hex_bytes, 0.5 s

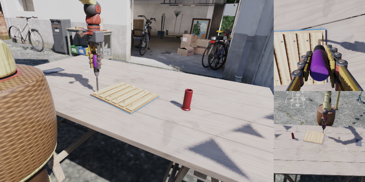R -215 255 904, 1 100 0, -78 0 62, 30. Base. Camera 437, 2 41 91, 100 -4 0

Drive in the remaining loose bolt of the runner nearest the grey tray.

7FC80189F800800800FFF800800800
